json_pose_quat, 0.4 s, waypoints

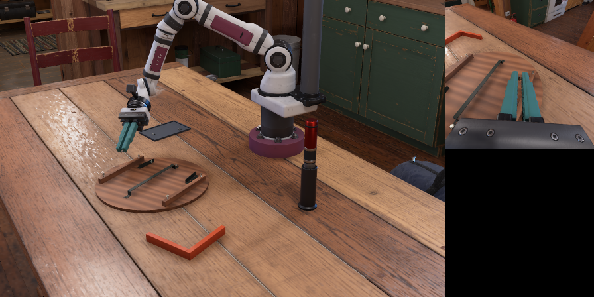R 474 -73 847, 62 66 -42, 69 -71 -11, 6. Camera 964 1347 1509, -45 -79 -41, -86 50 -2
{"arm": {"position": [0.474, -0.073, 0.847], "rotation": [0.243, -0.791, -0.290, -0.480], "gripper": 0.006}}

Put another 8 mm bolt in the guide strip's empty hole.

{"arm": {"position": [0.467, 0.004, 0.849], "rotation": [0.322, -0.781, -0.420, -0.332], "gripper": 0.000}}
